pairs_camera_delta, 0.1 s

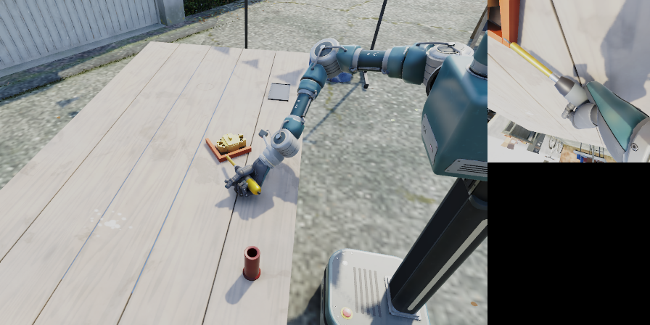R -52 68 983, -92 28 -28, 4 76 64, 0, tips 10 51 119, 20 37 118, 7 40 72, -10 40 71, -22 38 68. Base. Camera 1538, -1 -73 -69

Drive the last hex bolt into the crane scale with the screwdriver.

position x=-2 y=-10 z=-6 rotation rx=-0.6 ry=+0.4 rz=+0.3 grip=+1 thumb thumb_x=+9 thumb_y=+21 thumb_z=-11 index index_x=+2 index_y=-10 index_z=-8 middle middle_x=+0 middle_y=+0 middle_z=-4 ring ring_x=+0 ring_y=+0 ring_z=-4 little little_x=+1 little_y=+1 little_z=-9 | base forward=+0 left=+0 turn_left=+0.0
